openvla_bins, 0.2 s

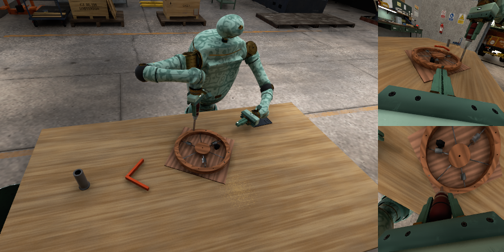R 39 -78 1132, 3 78 62, -49 55 -67, 35. L 295 -11 1229, -83 40 -39, -56 -58 59, 2. Base. Camera 1631, 6 -74 -66

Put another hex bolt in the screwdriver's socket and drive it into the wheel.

128 125 125 128 126 126 57 128 128 128 128 128 128 0 128 128 128
